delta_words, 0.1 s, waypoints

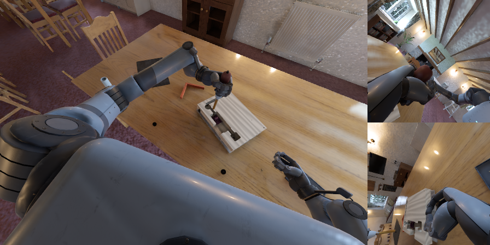R 377 528 122, -75 -1 67, 55 57 62, 0, tips 18 39 107, 24 50 109, 6 43 72, -13 41 64. L 146 344 290, 6 -3 -100, -100 4 -6, 0, tips 38 -59 105, 24 -37 70, 6 -36 69, -13 -33 63. Base. Head 21 62. Camera 648, 0 88 47, 100 0 0

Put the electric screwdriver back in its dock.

R left 1 tipaway 0t500500500i500500500m500500499r500500500 L left 32 up 7 away 18 ccw 8t499497498i496492486m504489491r504489490 B500500501
